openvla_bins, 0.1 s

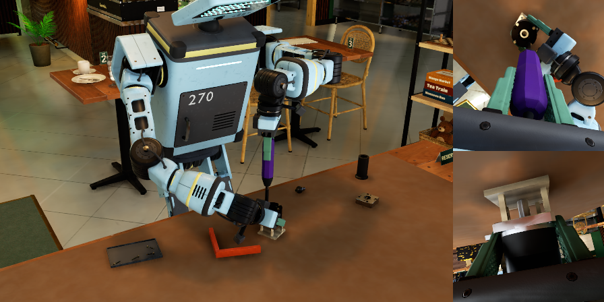R 139 210 1559, 47 25 85, -82 -22 52, 60. L 120 6 1459, 0 92 40, -24 39 -89, 32. Camera 870, -1 -91 -40

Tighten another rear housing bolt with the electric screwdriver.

128 128 128 128 128 128 125 130 125 132 128 128 128 61
